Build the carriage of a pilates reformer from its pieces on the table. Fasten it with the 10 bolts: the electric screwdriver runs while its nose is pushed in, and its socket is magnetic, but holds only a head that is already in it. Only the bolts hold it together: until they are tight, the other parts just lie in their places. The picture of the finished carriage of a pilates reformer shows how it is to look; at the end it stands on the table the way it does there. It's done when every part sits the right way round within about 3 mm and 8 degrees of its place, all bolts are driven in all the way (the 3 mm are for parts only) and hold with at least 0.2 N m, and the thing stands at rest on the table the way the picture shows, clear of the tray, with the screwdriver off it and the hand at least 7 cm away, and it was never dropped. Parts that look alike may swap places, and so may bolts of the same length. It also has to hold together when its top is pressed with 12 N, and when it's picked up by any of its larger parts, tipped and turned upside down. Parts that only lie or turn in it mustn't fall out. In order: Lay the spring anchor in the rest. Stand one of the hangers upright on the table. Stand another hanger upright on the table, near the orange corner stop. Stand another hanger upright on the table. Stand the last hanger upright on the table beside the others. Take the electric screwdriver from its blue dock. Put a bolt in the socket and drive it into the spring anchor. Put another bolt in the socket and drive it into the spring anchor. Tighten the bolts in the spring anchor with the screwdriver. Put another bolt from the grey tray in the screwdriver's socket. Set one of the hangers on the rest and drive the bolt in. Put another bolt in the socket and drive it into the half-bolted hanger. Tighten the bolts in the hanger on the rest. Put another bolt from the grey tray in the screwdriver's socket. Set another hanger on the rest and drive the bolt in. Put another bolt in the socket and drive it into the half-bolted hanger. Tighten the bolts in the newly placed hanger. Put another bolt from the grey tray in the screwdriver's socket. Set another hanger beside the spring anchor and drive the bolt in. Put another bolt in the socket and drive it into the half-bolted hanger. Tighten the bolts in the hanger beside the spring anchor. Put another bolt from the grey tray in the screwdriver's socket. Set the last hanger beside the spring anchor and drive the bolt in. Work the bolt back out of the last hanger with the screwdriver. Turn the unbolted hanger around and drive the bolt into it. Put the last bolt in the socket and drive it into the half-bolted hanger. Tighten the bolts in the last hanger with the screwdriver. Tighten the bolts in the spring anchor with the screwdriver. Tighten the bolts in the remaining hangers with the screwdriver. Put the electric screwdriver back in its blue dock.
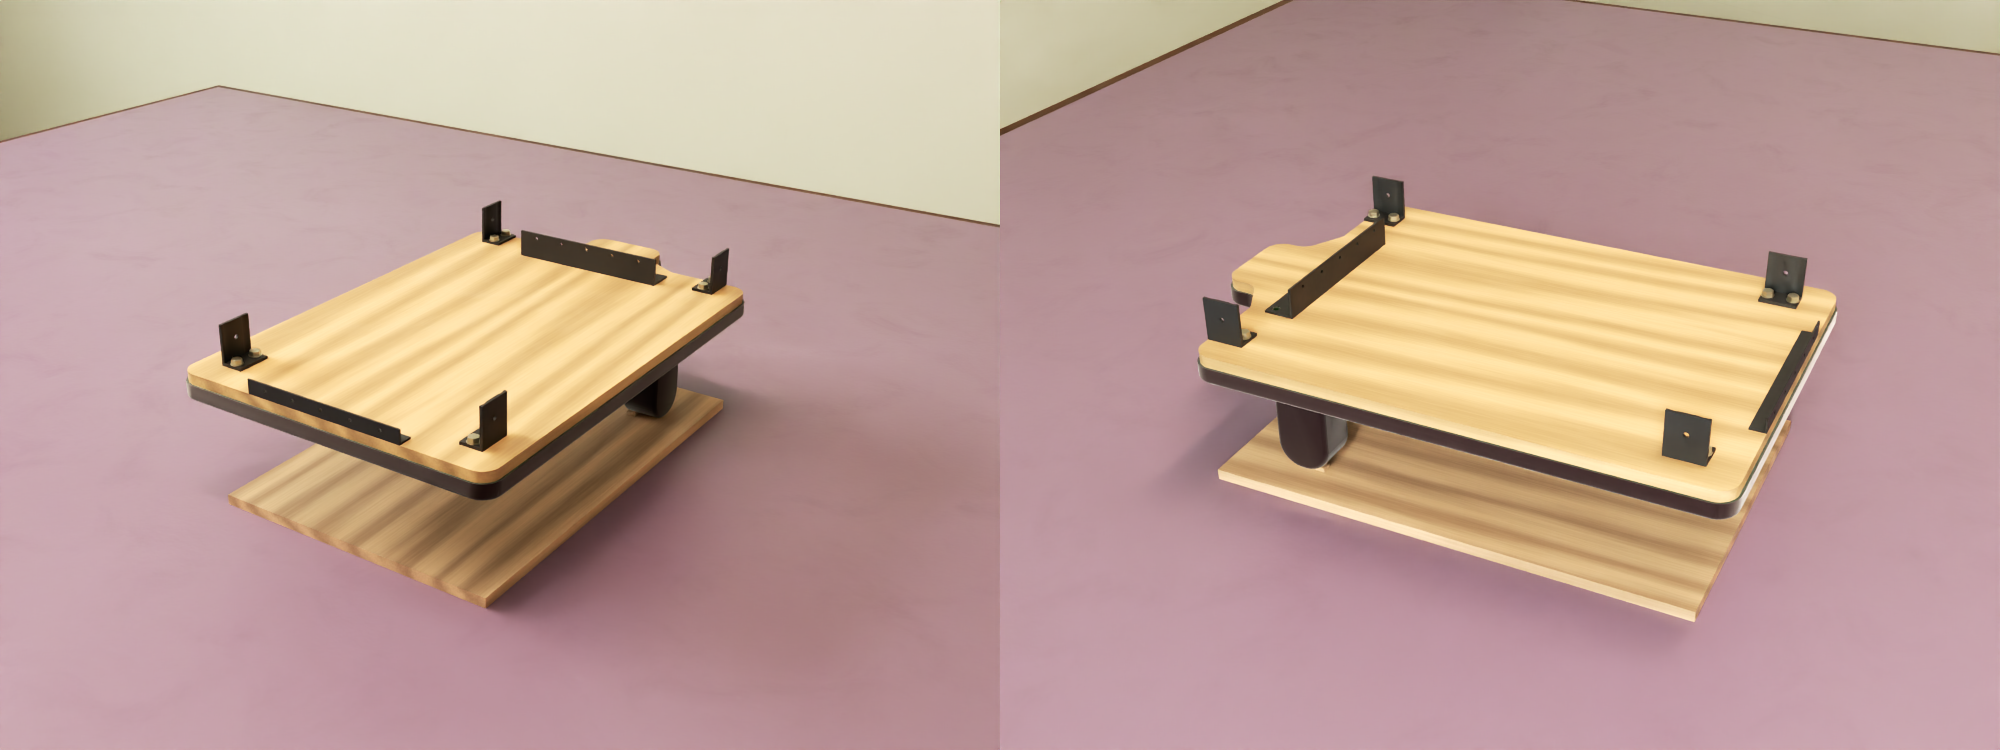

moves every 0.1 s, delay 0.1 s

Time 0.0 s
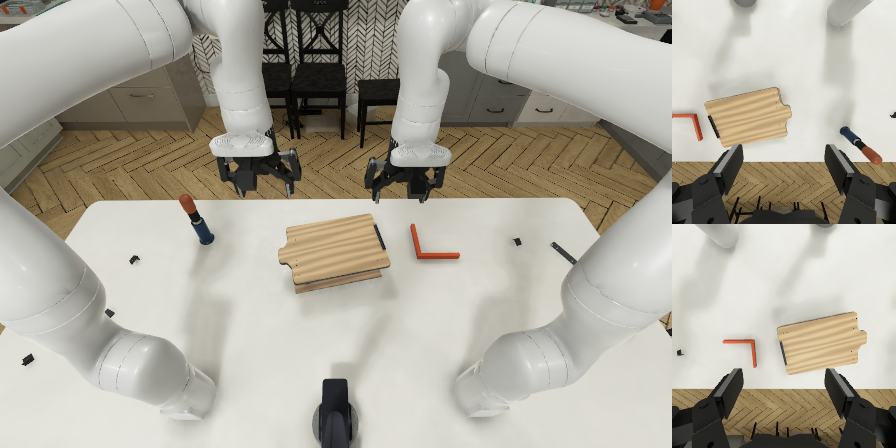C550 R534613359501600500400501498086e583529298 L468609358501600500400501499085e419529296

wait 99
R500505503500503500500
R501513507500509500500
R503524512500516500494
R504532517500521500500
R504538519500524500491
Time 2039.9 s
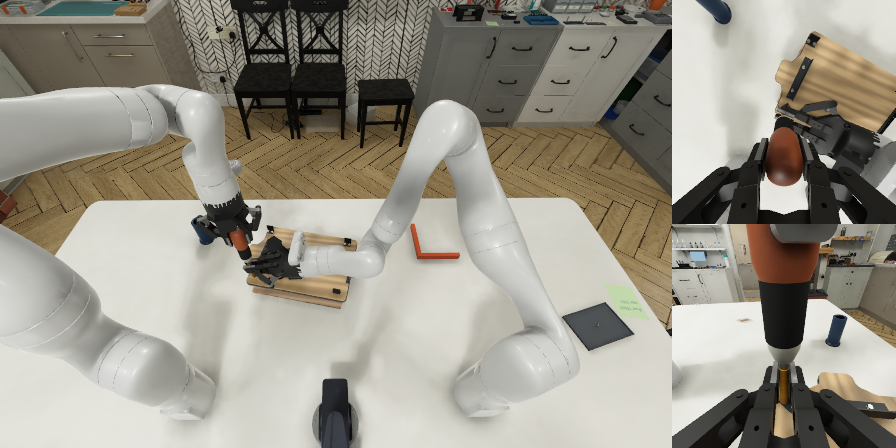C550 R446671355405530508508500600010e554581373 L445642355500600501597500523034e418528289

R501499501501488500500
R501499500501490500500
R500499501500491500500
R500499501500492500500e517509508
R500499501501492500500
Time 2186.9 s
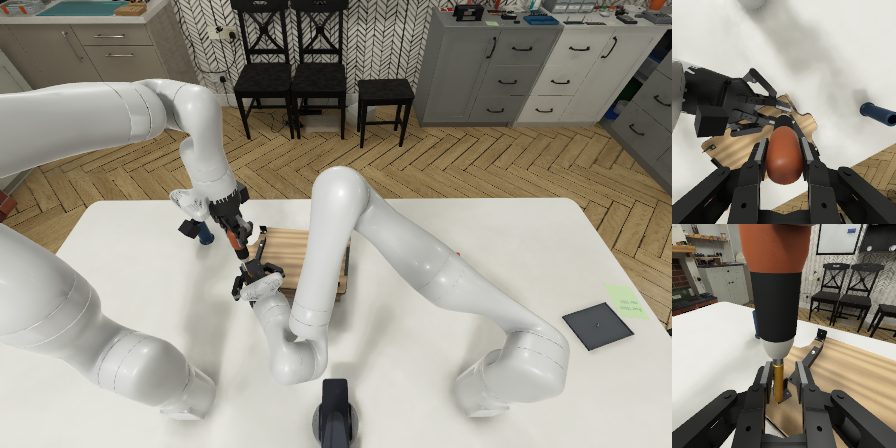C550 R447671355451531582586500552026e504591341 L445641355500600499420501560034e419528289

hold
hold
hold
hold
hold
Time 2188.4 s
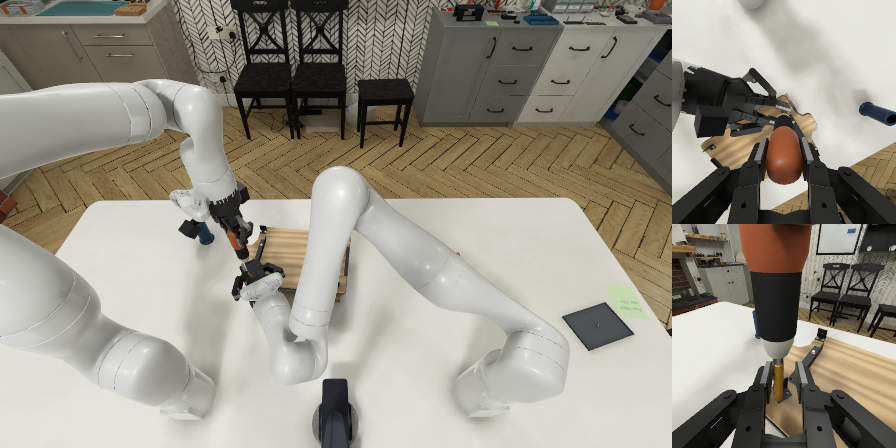C550 R447671355451531582586500552026e504591341 L445641355500600499420500560034e418528289

hold
hold
hold
hold
hold
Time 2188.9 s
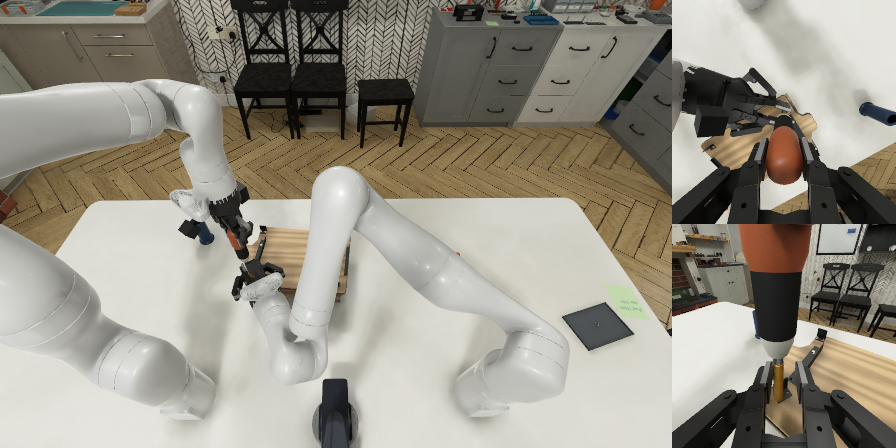C550 R447671355451531582586500552026e504591341 L445641355500600499420501560034e418528289

hold
hold
hold
hold
hold
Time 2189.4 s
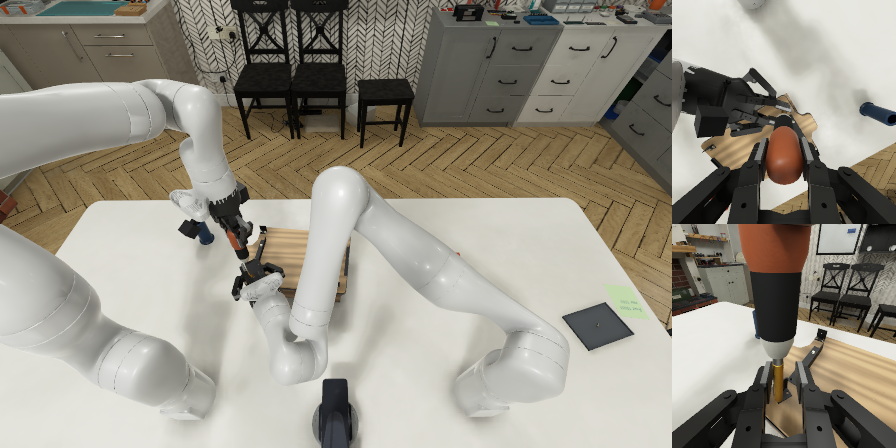C550 R447671355451531582586500552026e504591341 L445641355500600499420501560034e418528289

hold
hold
hold
hold
hold
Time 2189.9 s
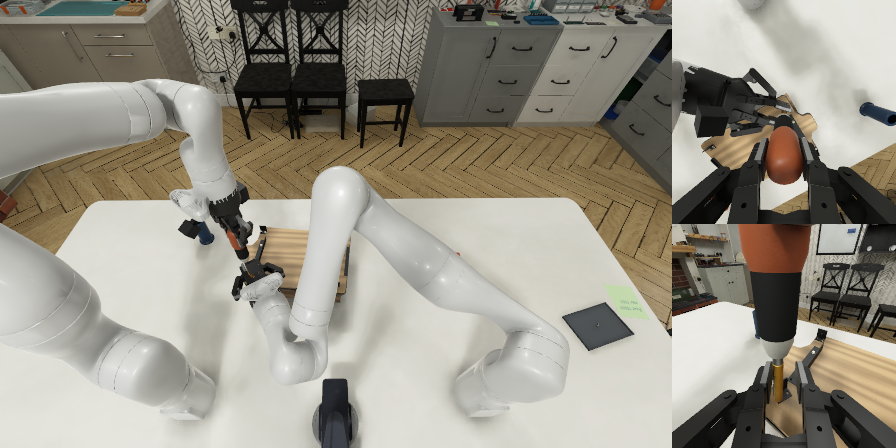C550 R447671355451531582586500552026e504591341 L445641355500600499420500560034e418528289

hold
hold
hold
hold
hold
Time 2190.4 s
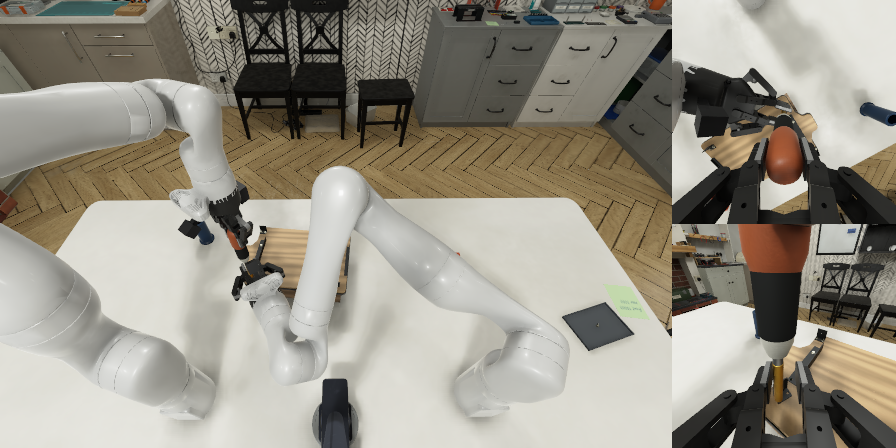C550 R447671355451531582586500552026e504591341 L445641355500600499420501560034e418528289

hold
hold
hold
hold
hold
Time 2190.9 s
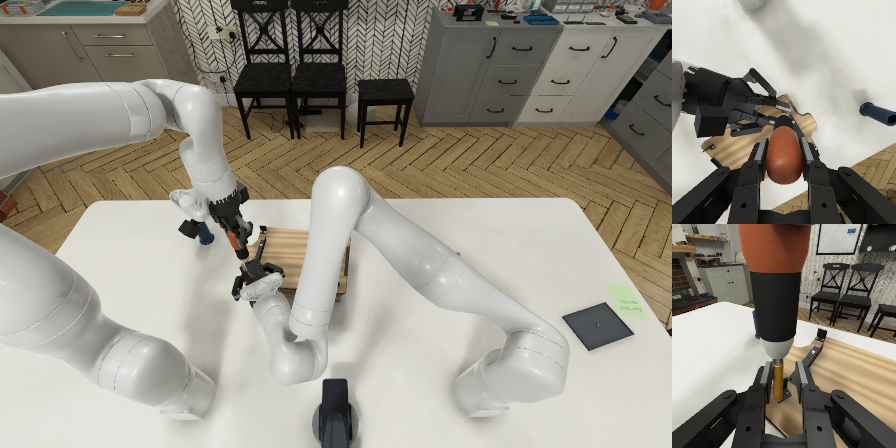C550 R447671355451531582586500552026e504591341 L445641355500600499420501560034e418528289

hold
hold
hold
hold
hold
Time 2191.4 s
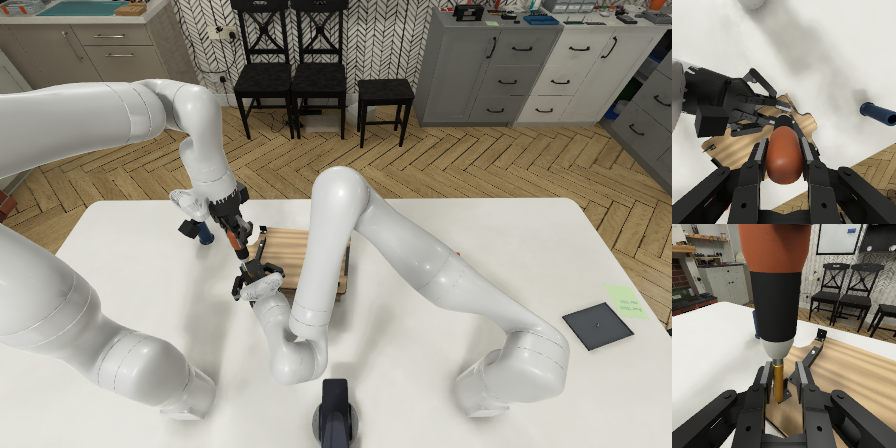C550 R447671355451531582586500552026e504591341 L445641355500600498420501560034e418528289

hold
hold
hold
hold
hold
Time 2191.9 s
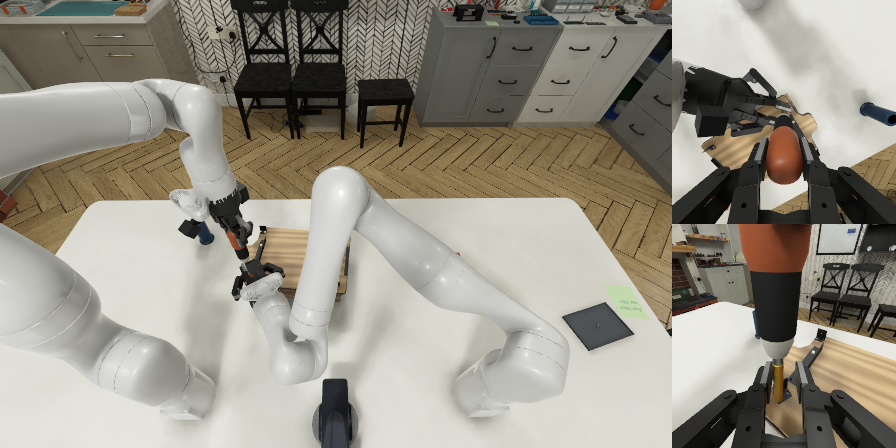C550 R447671355451531582586500552026e504591341 L445641355500600499420501560034e418528289

hold
hold
hold
hold
hold
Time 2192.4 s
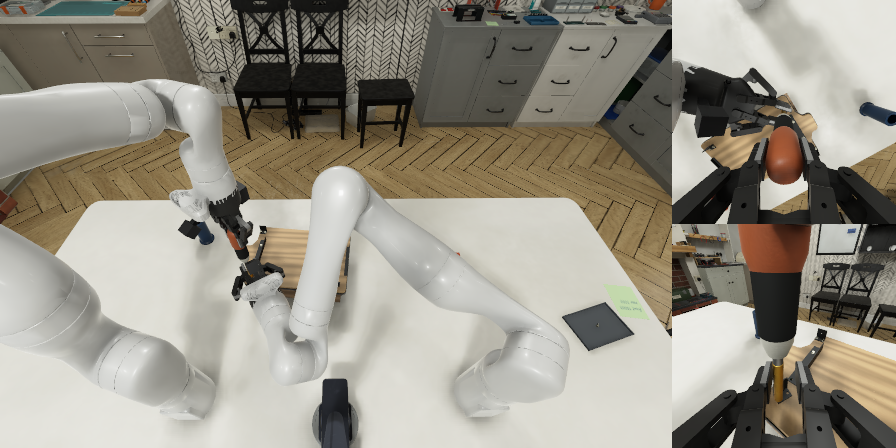C550 R447671355451531582586500552026e504591341 L445641355500600499420501560034e418528289

hold
hold
hold
hold
hold
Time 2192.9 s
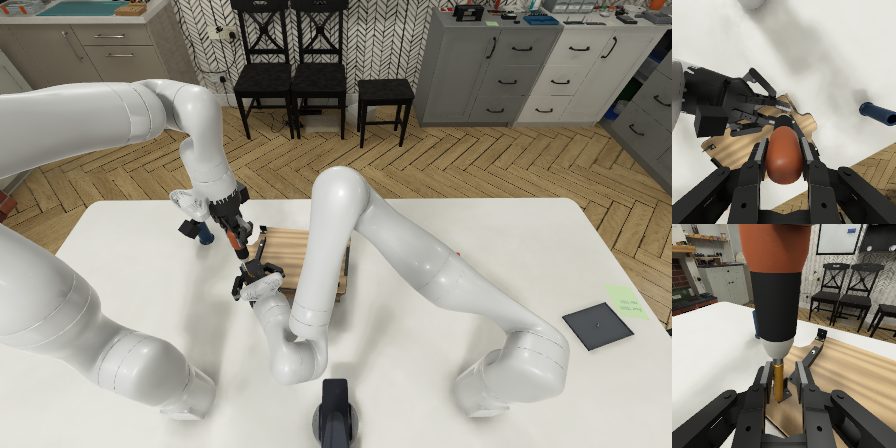C550 R447671355451531582586500552026e504591341 L445641355500600499420500560034e418528289

hold
hold
hold
hold
hold
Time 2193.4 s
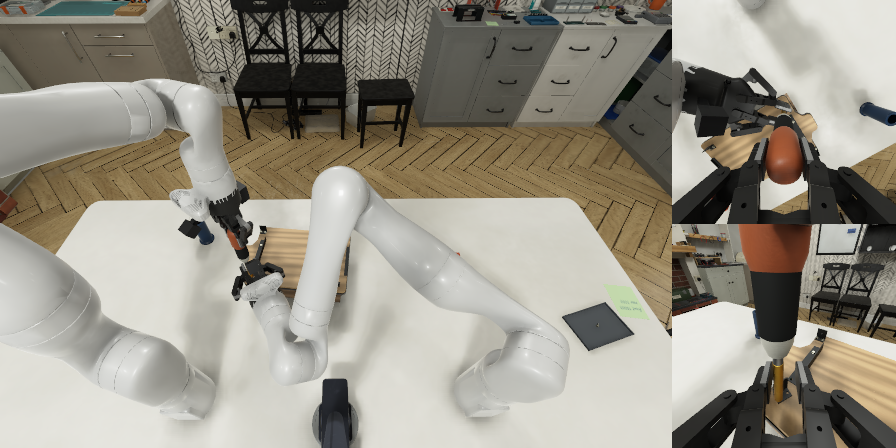C550 R447671355451531582586500552026e504591341 L445641355500600499420501560034e418528289

hold
hold
hold
hold
hold
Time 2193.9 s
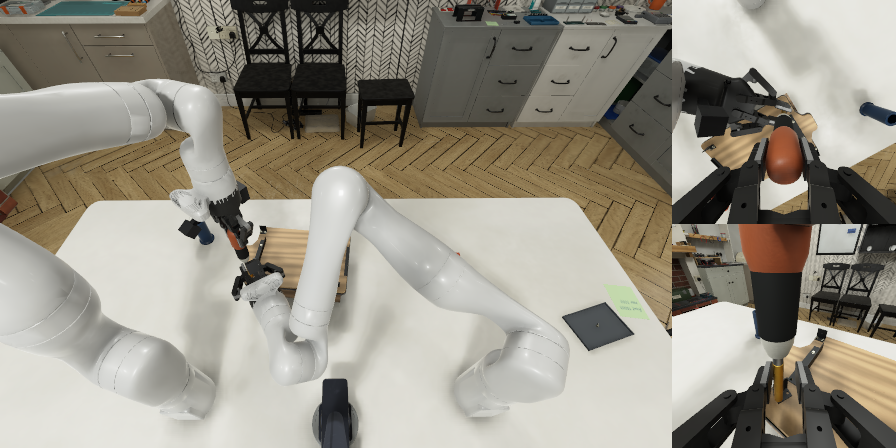C550 R447671355451531582586500552026e504591341 L445641355500600499420501560034e418528289

hold
hold
hold
hold
hold
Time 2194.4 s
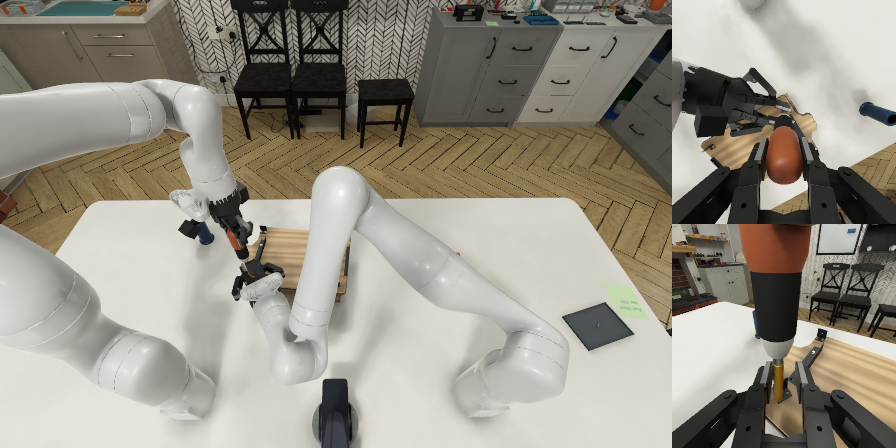C550 R447671355451531582586500552026e504591341 L445641355500600499420501560034e418528289

hold
hold
hold
hold
hold
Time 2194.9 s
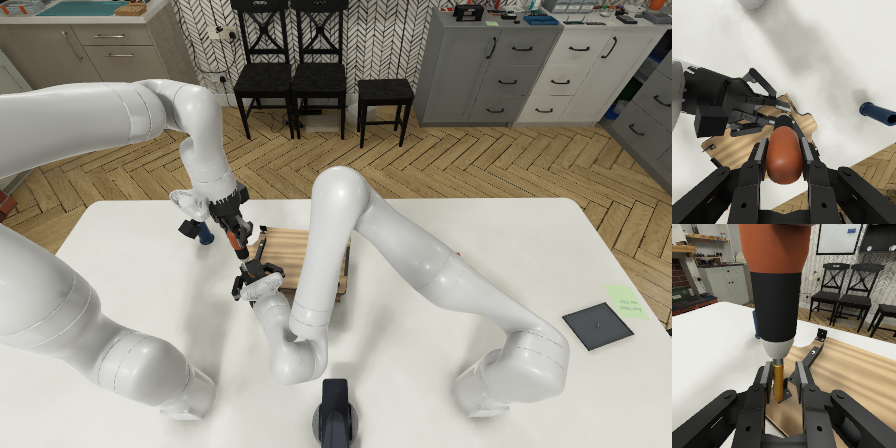C550 R447671355451531582586500552026e504591341 L445641355500600499420501560034e418528289

hold
hold
hold
hold
hold
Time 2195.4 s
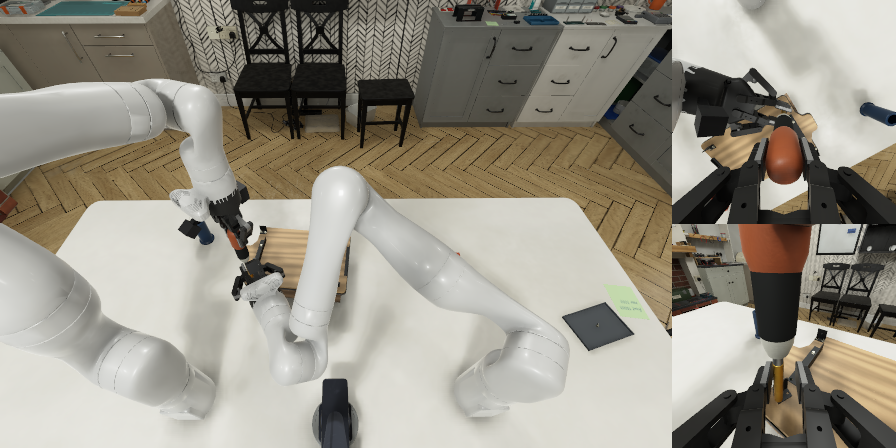C550 R447671355451531582586500552026e504591341 L445641355500600499420501560034e418528289

hold
hold
hold
hold
hold
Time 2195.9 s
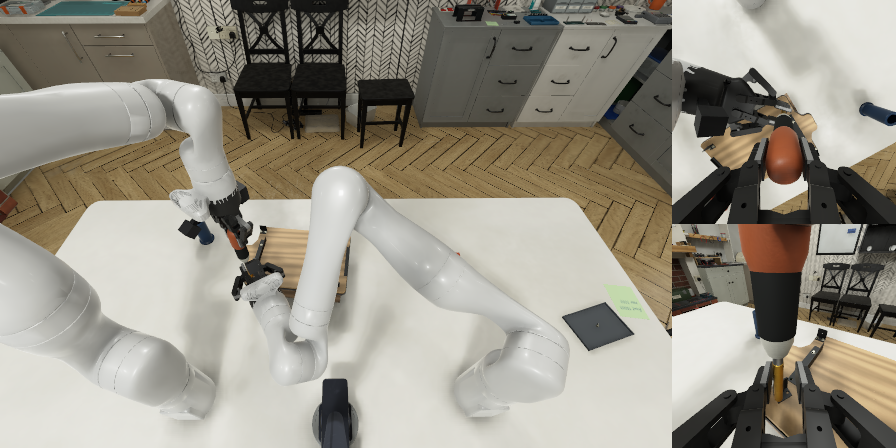C550 R447671355451531582586500552026e504591341 L445641355500600499420500560034e418528289

hold
hold
hold
hold
hold
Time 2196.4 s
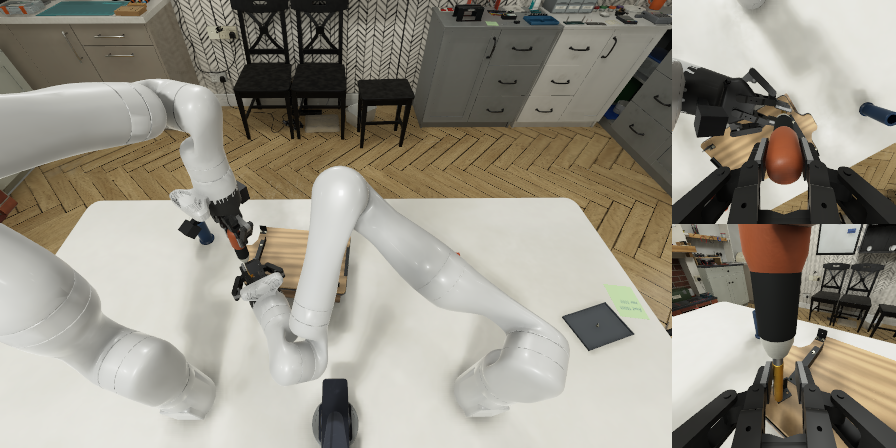C550 R447671355451531582586500552026e504591341 L445641355500600499420500560034e418528289

hold
hold
hold
hold
hold
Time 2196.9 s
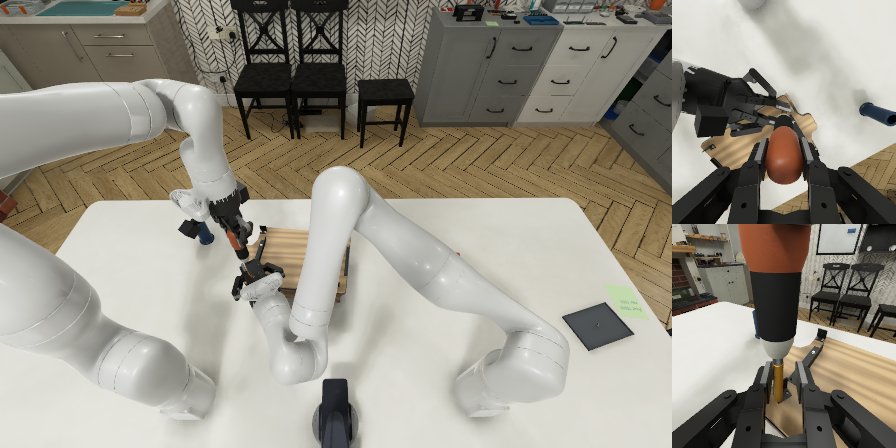C550 R447671355451531582586500552026e504591341 L445641355500600499420500560034e418528289

hold
hold
hold
hold
hold
